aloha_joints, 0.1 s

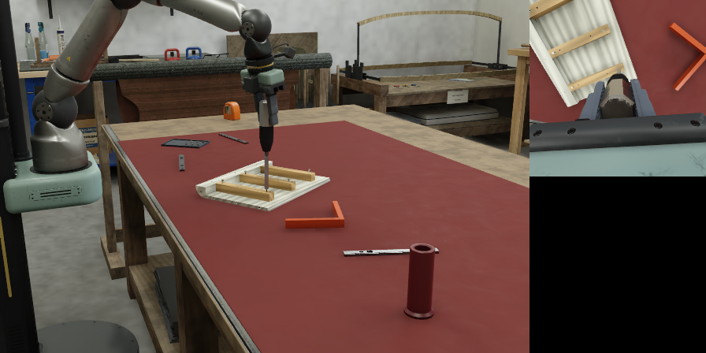R joints 33 31 -10 80 14 65 -65, 515 -361 215, 15 5 -99, 30 -95 0, 33. Torso joints 429. Base. Camera -24 -1748 496, 34 90 -28, 93 -36 -2
[0.583, 0.542, -0.177, 1.394, 0.251, 1.143, -1.134, 0.30, 0.429, 0.000, 0.000, 0.000]

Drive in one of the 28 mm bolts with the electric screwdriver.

[0.584, 0.544, -0.177, 1.394, 0.251, 1.142, -1.134, 0.01, 0.429, 0.000, 0.000, 0.000]
